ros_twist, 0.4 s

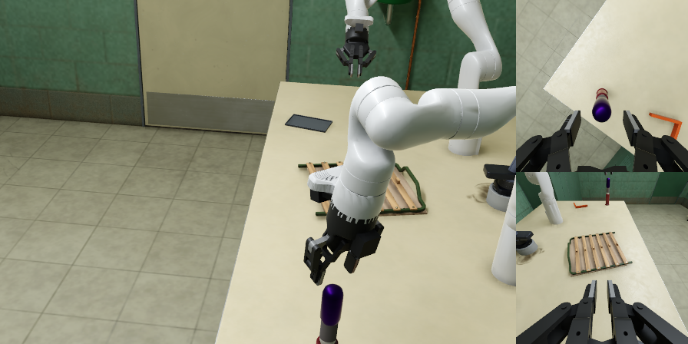R 437 -338 249, 0 83 -56, 100 0 0, 15. L 494 720 266, 13 -17 -98, -80 -60 0, 60. Camera 543 1535 884, 9 -87 -48, -99 -12 3

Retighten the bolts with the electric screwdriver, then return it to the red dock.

right_twist: {linear: {x: 0.000, y: 0.000, z: 0.000}, angular: {x: 0.00, y: 0.00, z: 0.00}}
right_gripper: {position: 0.015}
left_twist: {linear: {x: 0.001, y: 0.000, z: 0.075}, angular: {x: 0.00, y: 0.00, z: 0.00}}
left_gripper: {position: 0.060}
